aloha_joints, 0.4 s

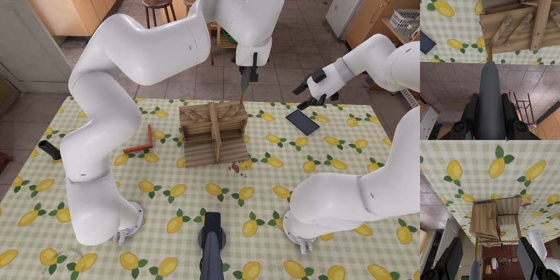R joints -5 -4 -12 121 33 77 61, 480 -326 254, 0 57 -82, -100 -1 0, 75. L joints 58 23 -13 72 -9 73 -130, 525 -108 353, 34 1 -94, -3 100 0, 31. Camera -90 3 796, 55 2 -83, 4 -100 0
[1.013, 0.404, -0.233, 1.252, -0.164, 1.267, -2.273, 0.35, -0.080, -0.077, -0.208, 2.121, 0.585, 1.337, 1.072, 0.84]

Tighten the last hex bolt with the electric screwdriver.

[1.012, 0.405, -0.232, 1.269, -0.162, 1.260, -2.273, 0.01, -0.080, -0.077, -0.208, 2.120, 0.585, 1.338, 1.072, 0.84]
